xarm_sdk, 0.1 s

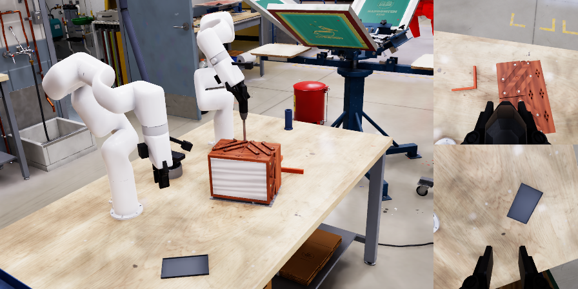R 399 -450 290, 0 0 -100, 88 -47 0, 34. L 347 78 393, 52 8 -85, 16 -99 0, 32. Camera 1299 -1315 907, -57 73 -39, 80 59 -7
right.set_servo_cartesian([399.3, -450.4, 289.7, -180.0, 0.1, 62.2])
right.set_gripper_position(329)
left.set_servo_cartesian([347.2, 77.9, 392.8, 180.0, -31.8, 9.1])
left.set_gripper_position(303)

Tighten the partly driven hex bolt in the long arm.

left.set_servo_cartesian([345.3, 74.4, 410.6, 180.0, -31.9, 9.1])
left.set_gripper_position(0)
